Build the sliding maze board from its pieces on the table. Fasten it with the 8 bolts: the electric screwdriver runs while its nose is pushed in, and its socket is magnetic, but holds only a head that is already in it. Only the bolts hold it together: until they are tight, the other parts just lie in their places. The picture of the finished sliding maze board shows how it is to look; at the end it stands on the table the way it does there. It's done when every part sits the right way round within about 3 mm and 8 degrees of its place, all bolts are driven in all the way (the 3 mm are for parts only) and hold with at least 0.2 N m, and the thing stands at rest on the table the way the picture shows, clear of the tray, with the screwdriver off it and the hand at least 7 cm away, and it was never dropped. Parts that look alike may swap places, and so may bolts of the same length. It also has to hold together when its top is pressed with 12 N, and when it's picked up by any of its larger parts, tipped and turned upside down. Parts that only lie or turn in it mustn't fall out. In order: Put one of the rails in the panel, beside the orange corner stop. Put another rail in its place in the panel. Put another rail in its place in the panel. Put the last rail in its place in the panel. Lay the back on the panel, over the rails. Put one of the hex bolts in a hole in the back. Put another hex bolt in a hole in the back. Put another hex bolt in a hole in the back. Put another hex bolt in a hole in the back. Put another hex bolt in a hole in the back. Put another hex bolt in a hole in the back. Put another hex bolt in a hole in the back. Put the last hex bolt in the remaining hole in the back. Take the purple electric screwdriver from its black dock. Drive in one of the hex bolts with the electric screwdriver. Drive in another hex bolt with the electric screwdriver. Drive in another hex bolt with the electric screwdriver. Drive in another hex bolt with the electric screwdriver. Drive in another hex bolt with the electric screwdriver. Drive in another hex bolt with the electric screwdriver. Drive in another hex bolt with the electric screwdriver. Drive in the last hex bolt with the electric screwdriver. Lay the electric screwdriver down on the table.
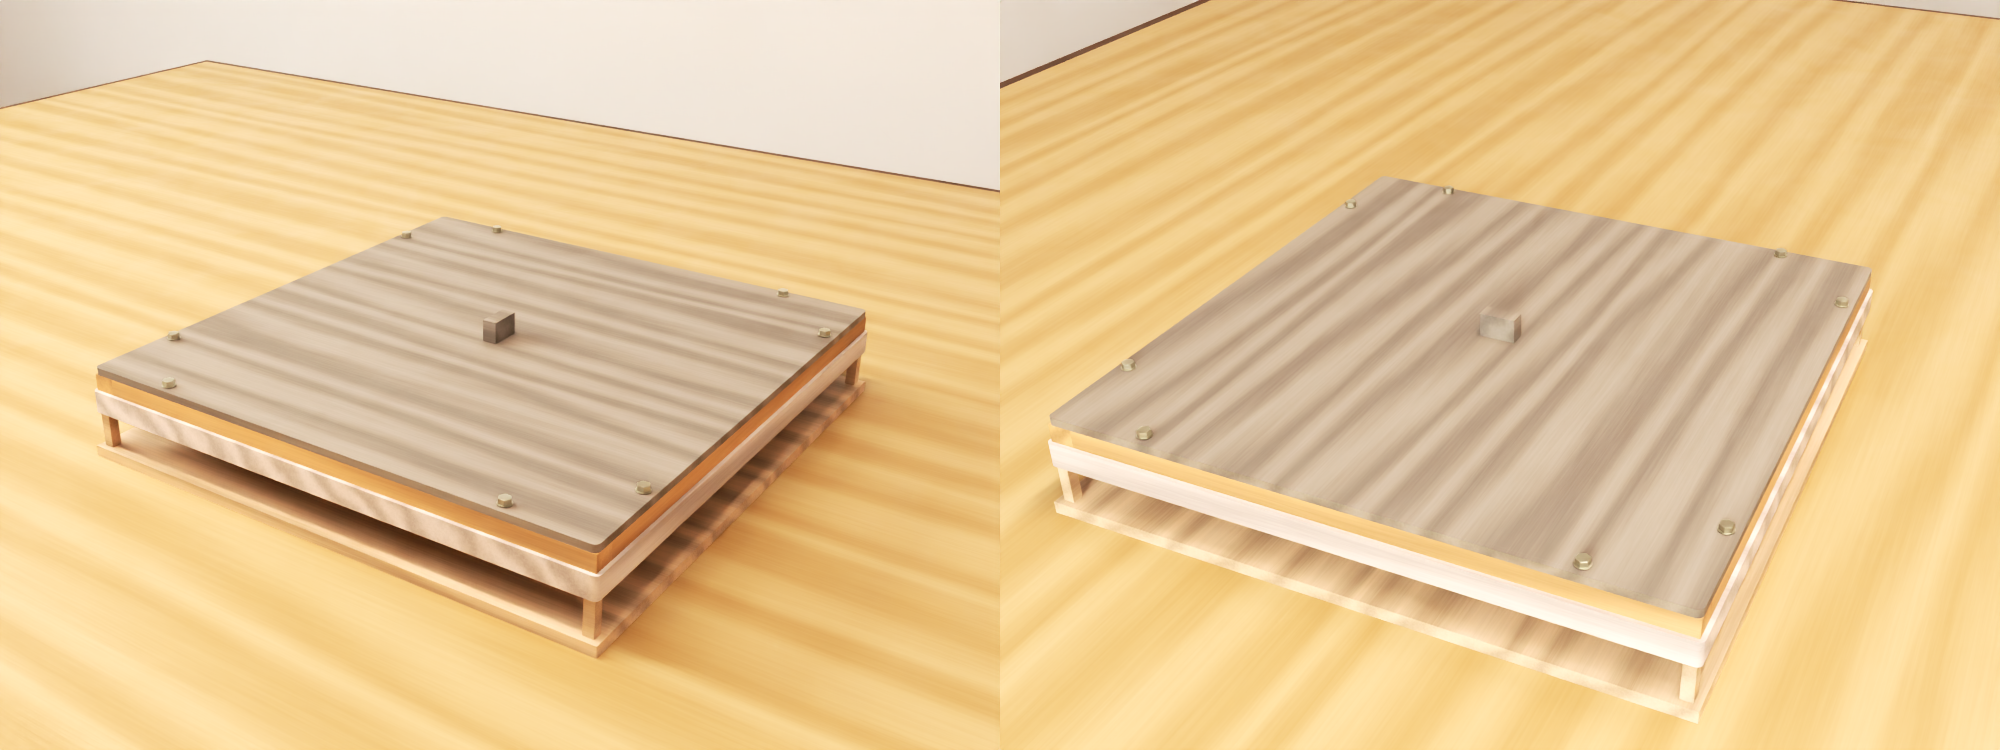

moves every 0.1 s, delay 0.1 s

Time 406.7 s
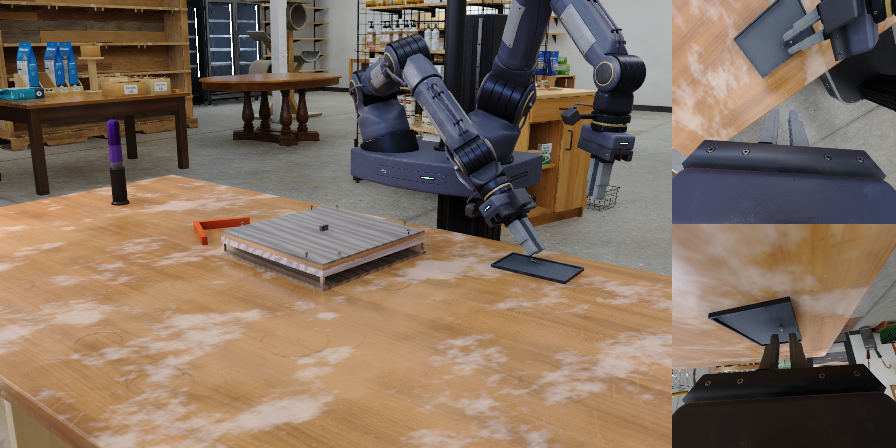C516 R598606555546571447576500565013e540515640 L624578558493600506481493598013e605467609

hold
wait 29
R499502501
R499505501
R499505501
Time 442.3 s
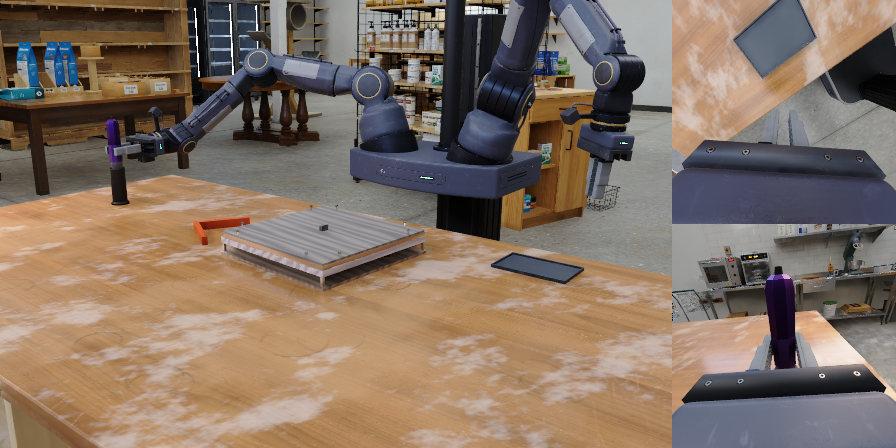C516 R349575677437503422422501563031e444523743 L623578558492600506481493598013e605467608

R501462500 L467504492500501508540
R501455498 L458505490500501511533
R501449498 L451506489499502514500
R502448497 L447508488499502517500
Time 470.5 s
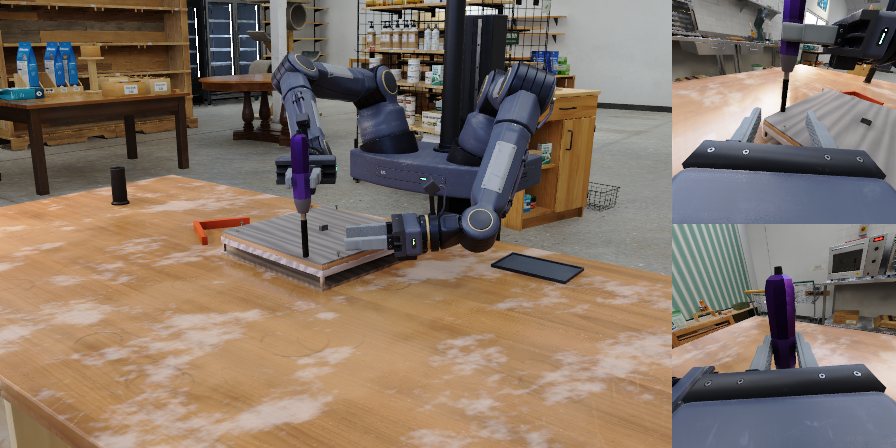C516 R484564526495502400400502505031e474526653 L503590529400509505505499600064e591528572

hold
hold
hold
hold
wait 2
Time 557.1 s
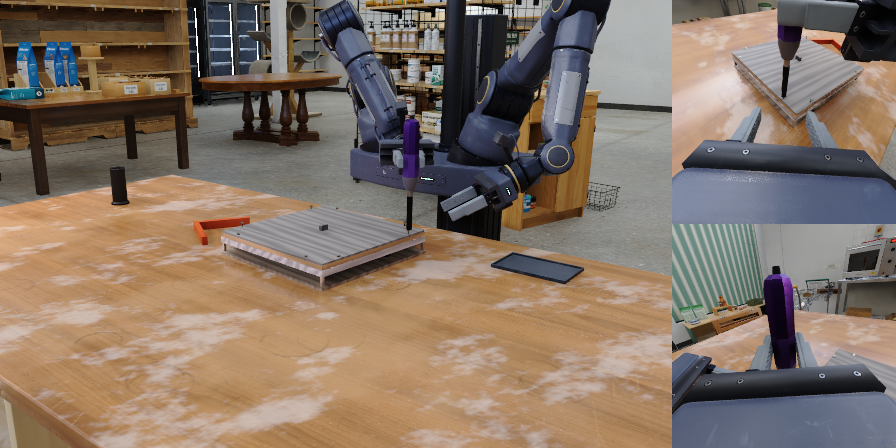C516 R536562562499502400400501501030e502496650 L554588567411545494494500600064e620486591

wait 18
R500499501
R500498501
R499497501
R499498501
R499499501
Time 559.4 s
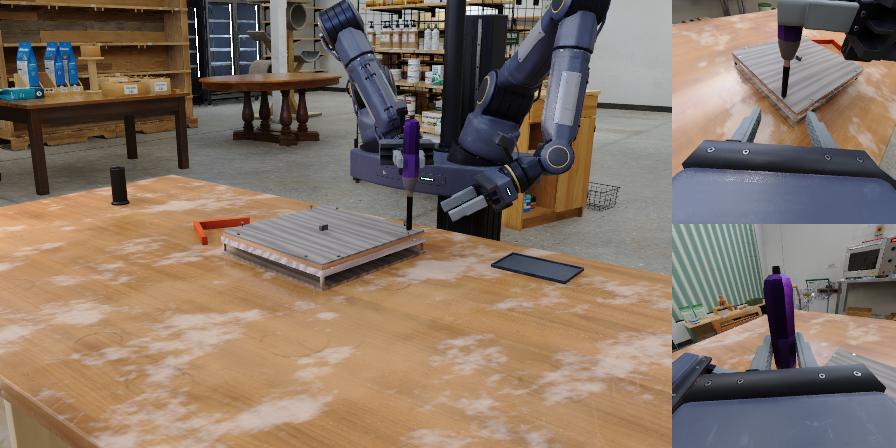C516 R535562562500503400400501500030e502496650 L554588567411545494494500600064e620486591

hold
hold
hold
hold
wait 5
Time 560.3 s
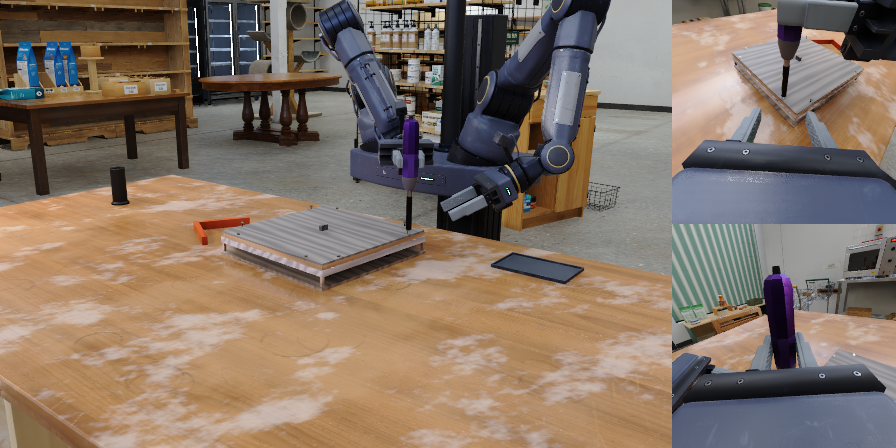C516 R535562562500503400400501501030e502496650 L554588567411545494494500600064e620486591

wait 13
R500501502
R500502502
R499503502
hold
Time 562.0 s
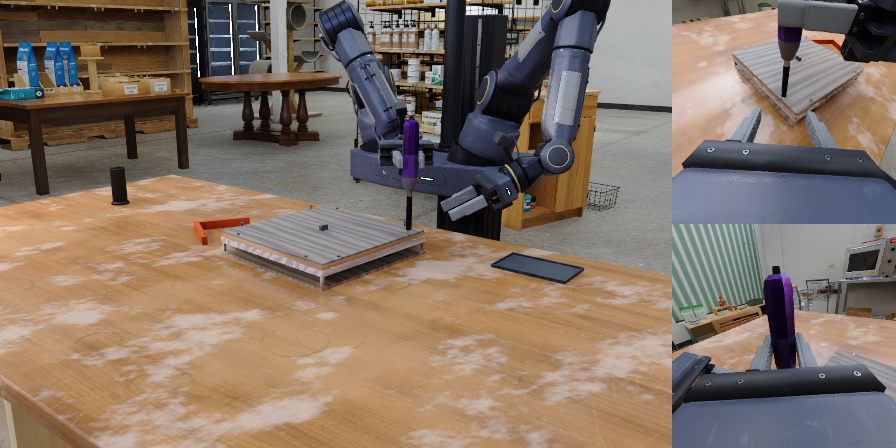C516 R535562562500502400400501500030e502496650 L554588567411545494494500600064e620486591

R499502501
R500502501
R500503502
hold
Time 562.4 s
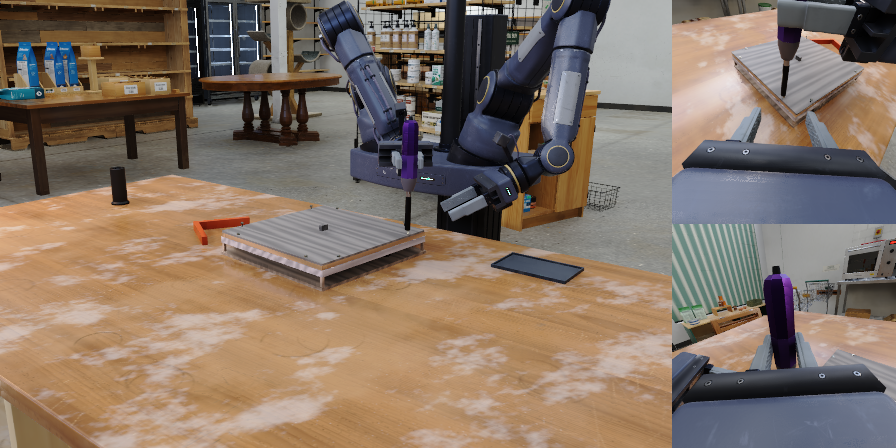C516 R535562562499502400400500501030e502497650 L554588567411545494494500600064e619487591

hold
hold
R500503500
hold
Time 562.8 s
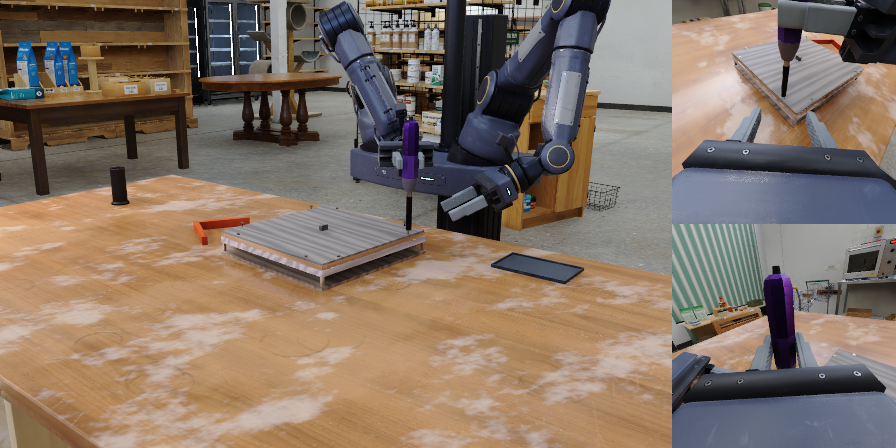C516 R535563562499502400400500501030e502497649 L554588567411545494494500600064e620487591

hold
R502503502
R501503503
hold
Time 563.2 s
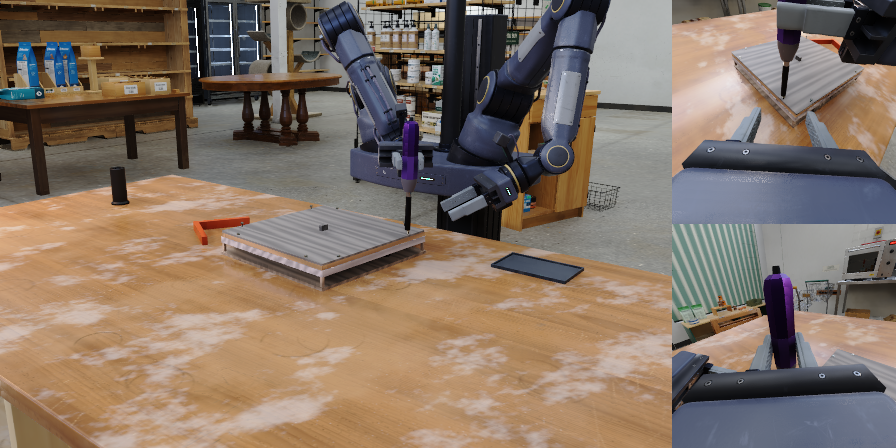C516 R535563562499502400400500501030e502497649 L554588567411545494494500600064e620487591

R500503502
hold
hold
hold
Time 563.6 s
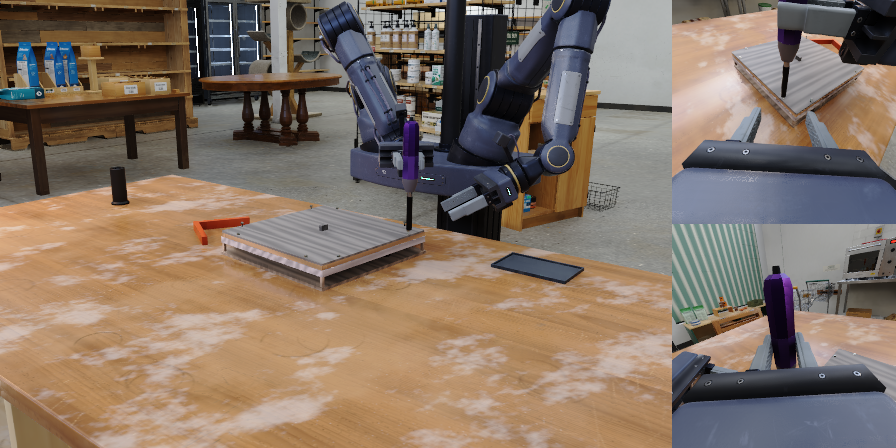C516 R535563561499501400400500501030e502497649 L554588567411545494494500600064e620487591

hold
R502503502
hold
hold
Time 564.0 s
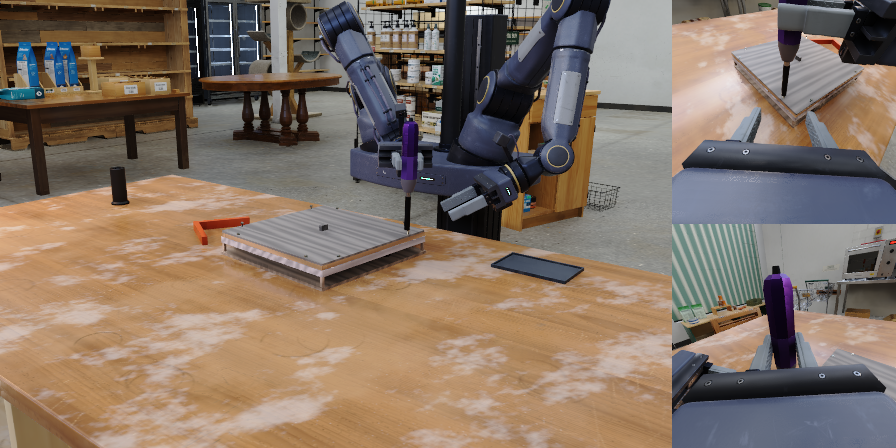C516 R535563562499502400400500501030e502497650 L554588567411545494494500600064e620487591

R501504501
hold
R500499501500500500500
R501499502500500499500
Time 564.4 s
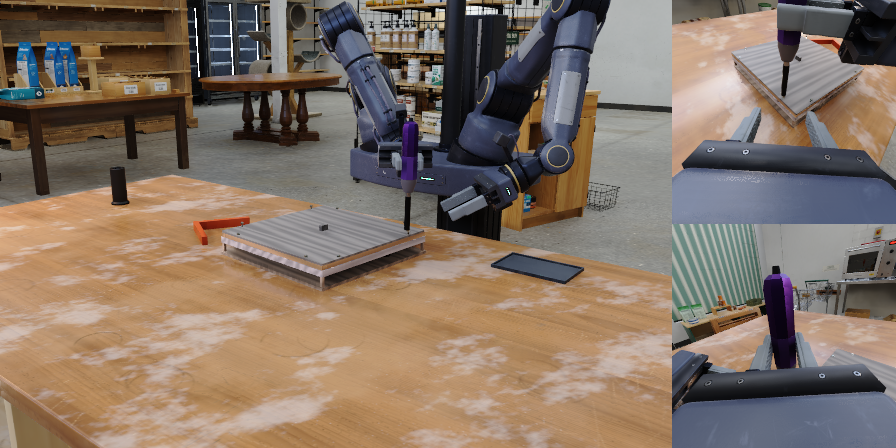C516 R535563562499502400400499501030e502497650 L554588567411545494494500600064e619487591

hold
hold
hold
hold
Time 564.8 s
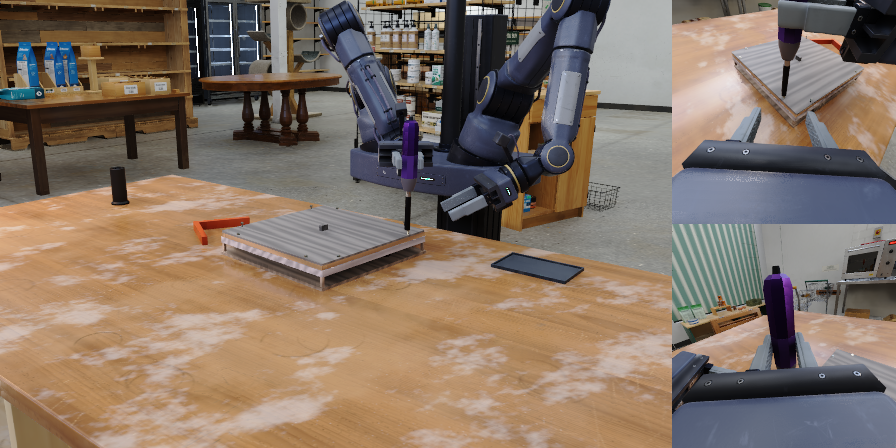C516 R535562562499502400400500501030e502497650 L554588567411545494494500600064e620486591

hold
hold
hold
hold
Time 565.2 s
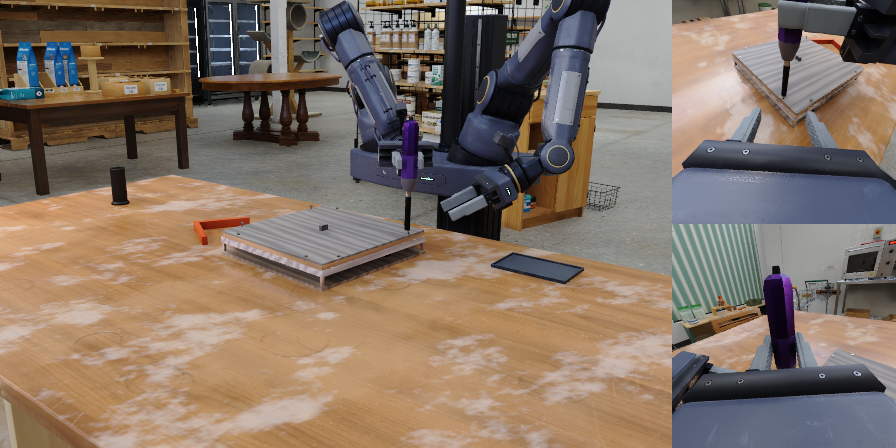C516 R535562562499502400400500501030e502497650 L554588567411545494494500600064e620486591

hold
hold
hold
hold
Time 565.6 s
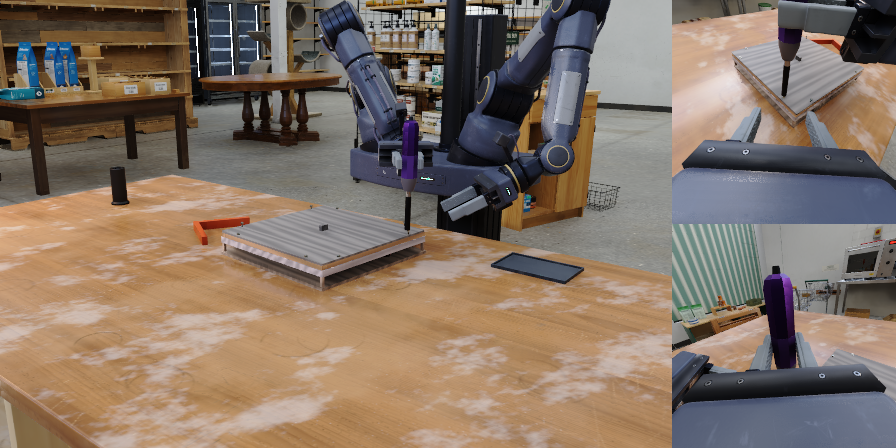C516 R535562562499502400400500501030e502497650 L554588567411545494494500600064e620486591

hold
hold
hold
hold
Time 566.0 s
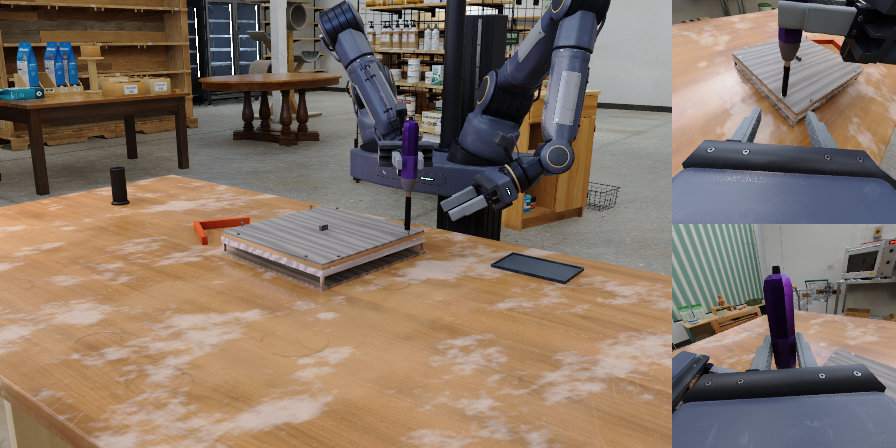C516 R535562562499502400400500501030e502497650 L554588567411545494494500600064e620486591

hold
hold
hold
hold
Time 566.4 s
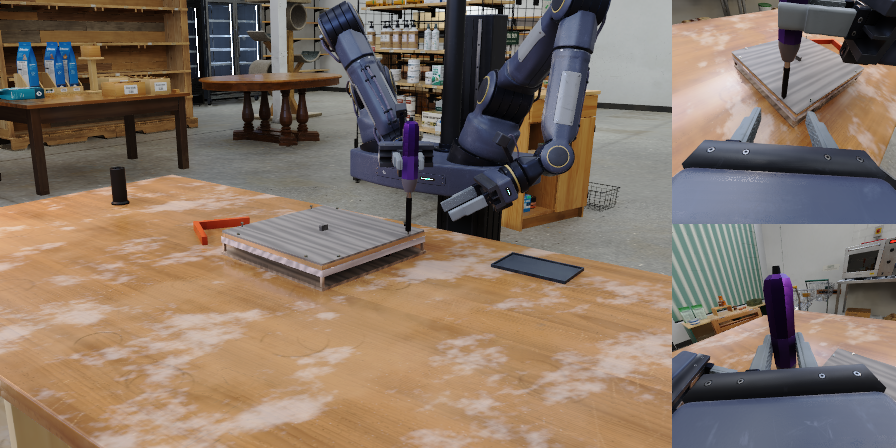C516 R535563562499502400400501501030e502497650 L554588567411545494494500600064e620486591

hold
hold
R500501501
hold
R501501502
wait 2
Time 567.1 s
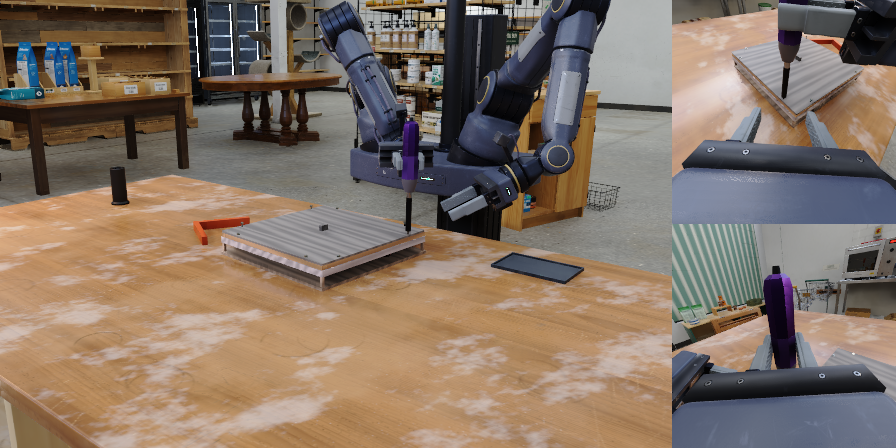C516 R535563562499502400400500501030e502497649 L554588567411545494494500600064e619486591

R500501502
R499501502501500499500
hold
R499502501
R500502500
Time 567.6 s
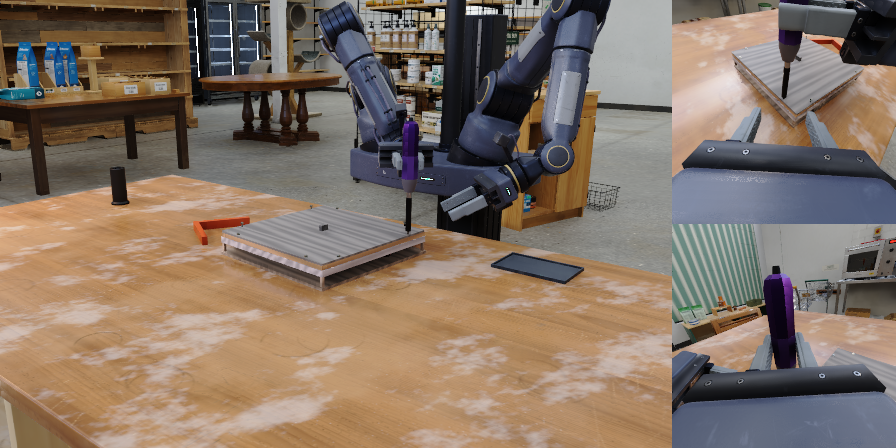C516 R535563562499502400400501501030e502497649 L554588567411545494494500600064e620486591

hold
R501501501
hold
R501501502
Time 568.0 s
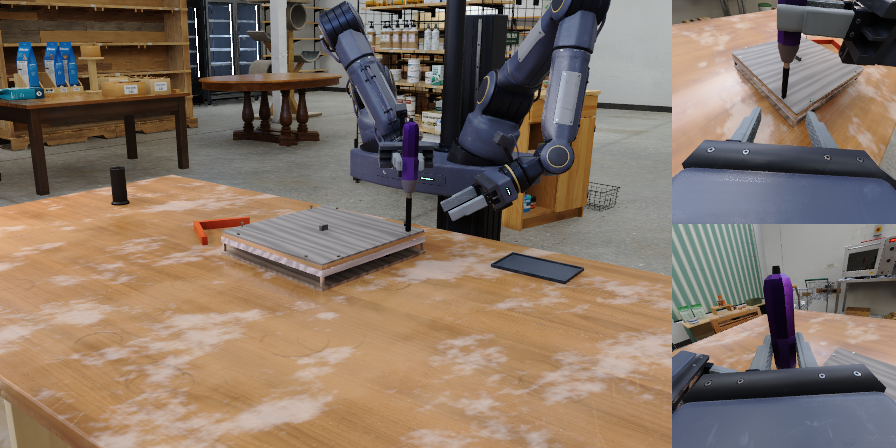C516 R535563562499503400400501501030e502497649 L554588567411545494494500600064e619486591

hold
R500502502
hold
hold
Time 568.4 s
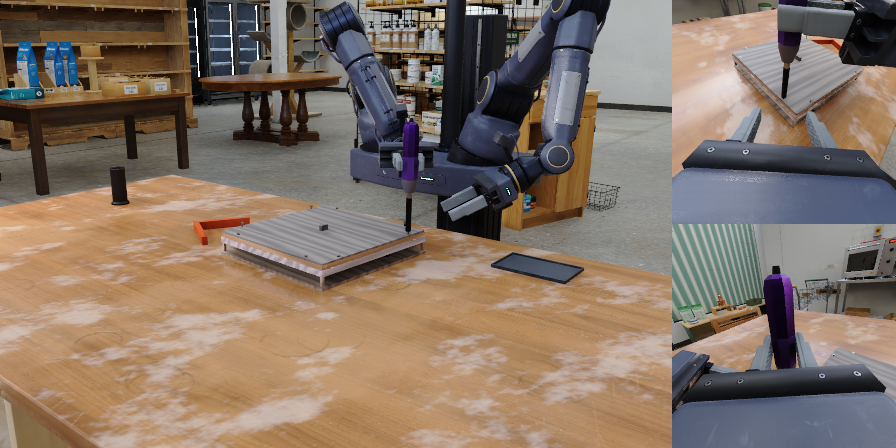C516 R535563562499502400400501501030e502497649 L554588567411545494494500600064e619486591

hold
hold
hold
hold
